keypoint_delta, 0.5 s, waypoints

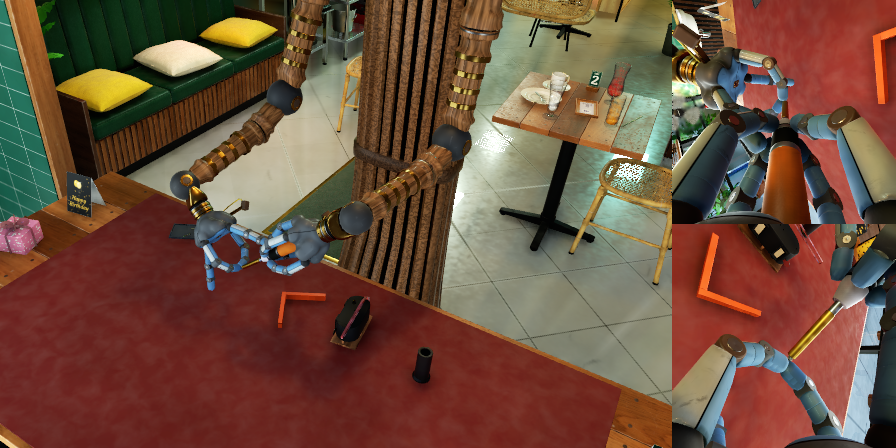R -222 1096 1296, 58 62 -52, -52 -21 -83, 0, tips 0 -7 163, 137 0 165, 0 8 163, -140 0 163. L -131 1017 1266, -75 61 23, 64 59 50, 25, tips 0 24 177, 22 0 178, 0 -21 178, -23 0 178. Base. Camera 1267, 2 58 81, 100 -4 0

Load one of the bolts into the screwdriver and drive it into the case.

R502501499502501503497499496t500501499i499500500m500498499r500500500 L500499500491492493510509507t503473482i472499483m499541467r532501479 B500500500
